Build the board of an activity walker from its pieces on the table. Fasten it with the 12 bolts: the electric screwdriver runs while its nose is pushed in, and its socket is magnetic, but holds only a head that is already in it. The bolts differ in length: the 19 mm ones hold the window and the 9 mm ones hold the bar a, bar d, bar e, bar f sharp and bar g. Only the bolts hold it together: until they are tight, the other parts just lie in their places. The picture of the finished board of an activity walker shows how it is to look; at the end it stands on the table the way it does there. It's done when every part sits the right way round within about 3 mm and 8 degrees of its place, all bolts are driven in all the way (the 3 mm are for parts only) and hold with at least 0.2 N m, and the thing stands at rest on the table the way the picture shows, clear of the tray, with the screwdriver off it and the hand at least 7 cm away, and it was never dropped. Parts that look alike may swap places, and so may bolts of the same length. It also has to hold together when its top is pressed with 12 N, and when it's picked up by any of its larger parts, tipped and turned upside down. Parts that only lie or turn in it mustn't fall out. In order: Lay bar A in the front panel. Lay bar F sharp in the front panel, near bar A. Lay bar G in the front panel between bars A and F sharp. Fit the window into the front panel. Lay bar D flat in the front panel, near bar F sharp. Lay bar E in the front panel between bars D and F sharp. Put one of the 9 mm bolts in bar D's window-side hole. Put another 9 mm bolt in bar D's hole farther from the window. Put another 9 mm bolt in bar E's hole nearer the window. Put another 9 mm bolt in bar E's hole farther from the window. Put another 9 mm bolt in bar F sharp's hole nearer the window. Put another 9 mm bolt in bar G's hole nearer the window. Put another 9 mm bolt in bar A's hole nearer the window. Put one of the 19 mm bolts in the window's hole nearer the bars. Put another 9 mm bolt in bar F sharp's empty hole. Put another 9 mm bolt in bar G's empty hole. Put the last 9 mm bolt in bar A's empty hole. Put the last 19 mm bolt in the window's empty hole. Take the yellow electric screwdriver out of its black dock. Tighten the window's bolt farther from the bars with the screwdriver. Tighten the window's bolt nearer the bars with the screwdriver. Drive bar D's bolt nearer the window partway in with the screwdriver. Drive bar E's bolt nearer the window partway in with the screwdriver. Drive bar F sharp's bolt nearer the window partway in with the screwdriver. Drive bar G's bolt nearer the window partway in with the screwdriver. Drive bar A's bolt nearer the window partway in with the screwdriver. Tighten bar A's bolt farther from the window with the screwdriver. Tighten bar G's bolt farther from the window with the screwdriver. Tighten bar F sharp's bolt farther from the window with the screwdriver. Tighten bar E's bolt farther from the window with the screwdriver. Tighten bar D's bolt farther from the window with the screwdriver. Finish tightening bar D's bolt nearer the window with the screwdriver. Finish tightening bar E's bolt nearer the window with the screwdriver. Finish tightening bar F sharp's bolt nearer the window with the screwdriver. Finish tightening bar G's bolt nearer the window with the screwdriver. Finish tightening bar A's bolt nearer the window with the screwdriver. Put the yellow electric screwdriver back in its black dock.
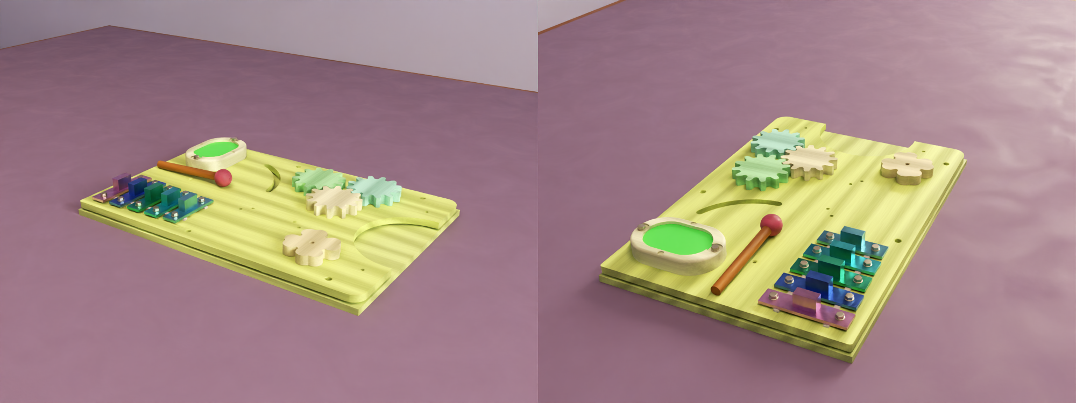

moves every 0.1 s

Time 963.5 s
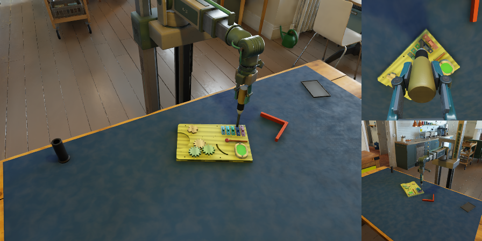C542 R559670471501600500572499431034e548613494

hold
hold
hold
R500503500
